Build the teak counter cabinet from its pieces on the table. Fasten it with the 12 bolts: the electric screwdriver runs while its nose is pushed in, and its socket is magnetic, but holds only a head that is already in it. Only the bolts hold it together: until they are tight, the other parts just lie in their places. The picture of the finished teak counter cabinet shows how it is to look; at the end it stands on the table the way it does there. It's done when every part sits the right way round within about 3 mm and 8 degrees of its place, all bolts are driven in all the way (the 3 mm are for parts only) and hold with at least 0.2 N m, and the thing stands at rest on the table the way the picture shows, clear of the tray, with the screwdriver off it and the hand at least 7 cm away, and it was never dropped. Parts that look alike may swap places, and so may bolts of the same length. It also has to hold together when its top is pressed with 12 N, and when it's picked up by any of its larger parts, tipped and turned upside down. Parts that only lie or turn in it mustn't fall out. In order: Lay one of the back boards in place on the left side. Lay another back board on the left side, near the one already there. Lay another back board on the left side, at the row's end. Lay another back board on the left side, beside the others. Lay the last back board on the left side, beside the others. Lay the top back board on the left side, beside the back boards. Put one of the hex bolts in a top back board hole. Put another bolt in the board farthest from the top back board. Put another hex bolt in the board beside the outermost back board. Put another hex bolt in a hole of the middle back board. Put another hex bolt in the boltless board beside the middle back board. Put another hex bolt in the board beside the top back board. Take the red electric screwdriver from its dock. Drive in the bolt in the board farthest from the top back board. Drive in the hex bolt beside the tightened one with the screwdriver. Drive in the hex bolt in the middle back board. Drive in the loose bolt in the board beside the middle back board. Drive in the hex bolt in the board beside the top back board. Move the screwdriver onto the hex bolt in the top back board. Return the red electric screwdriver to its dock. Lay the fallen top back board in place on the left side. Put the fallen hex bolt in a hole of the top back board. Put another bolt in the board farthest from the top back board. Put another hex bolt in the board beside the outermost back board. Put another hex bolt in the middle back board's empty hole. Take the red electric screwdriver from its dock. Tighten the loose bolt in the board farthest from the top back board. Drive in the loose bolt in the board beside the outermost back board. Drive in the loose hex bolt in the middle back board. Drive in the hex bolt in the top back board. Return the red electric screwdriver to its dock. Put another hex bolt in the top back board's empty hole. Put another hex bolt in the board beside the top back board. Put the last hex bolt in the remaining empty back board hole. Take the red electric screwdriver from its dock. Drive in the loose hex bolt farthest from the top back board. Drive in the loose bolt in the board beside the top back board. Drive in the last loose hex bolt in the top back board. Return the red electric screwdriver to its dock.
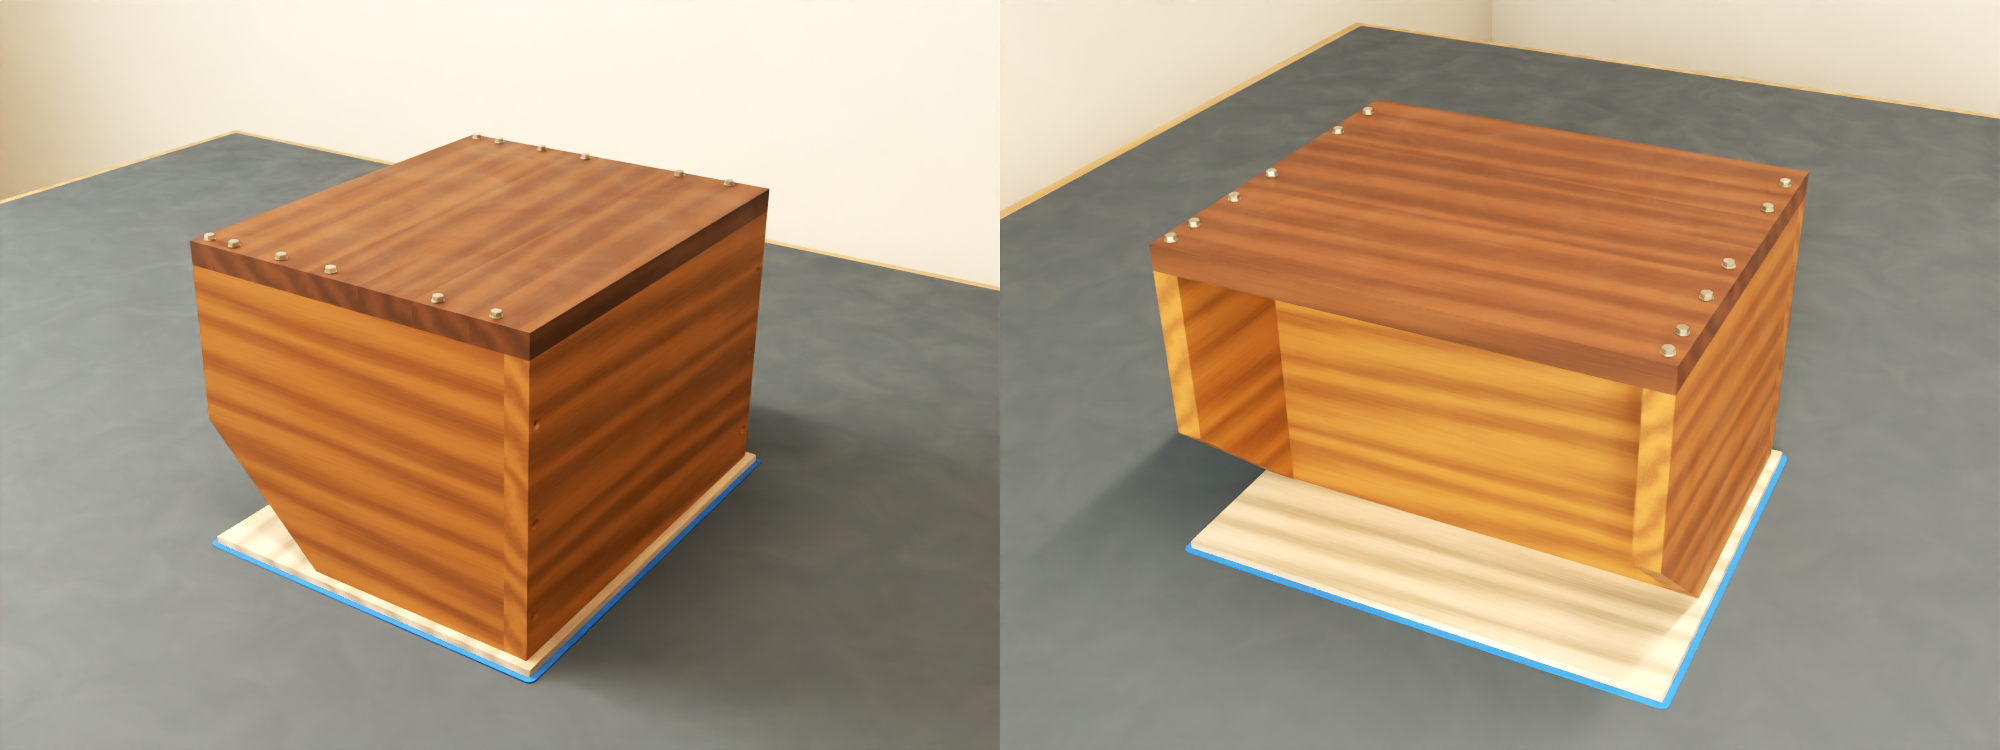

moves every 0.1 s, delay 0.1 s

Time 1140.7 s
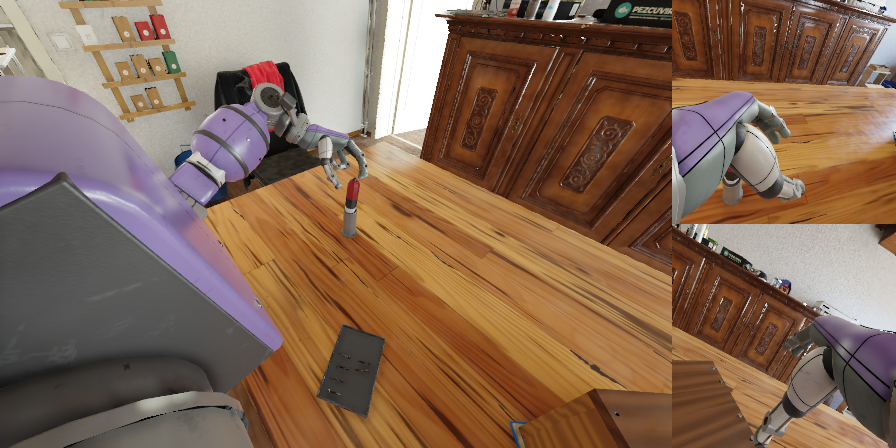C542 R644566229533585542567448553096t515487623i524605624m506606625r490541566e576569138 L508580375542571443421497439056t515489624i524418625m507418625r490460567e435567326 E552542

E493500
E475502
E448504
E419506
E392507
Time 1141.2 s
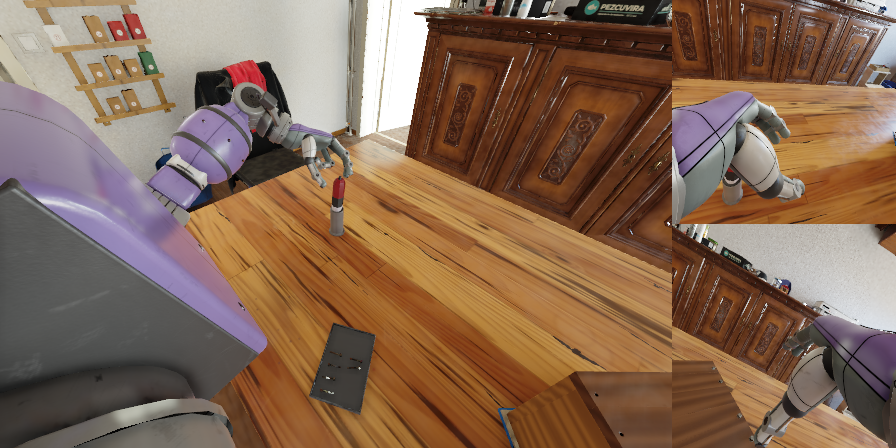C543 R643566242529585545562448559096t515487623i524605624m506606625r490541566e584568145 L495580375546571447427497432056t515489624i524418625m507418625r490460567e426566320 E547542

E370508
E351510
E337511
E332511
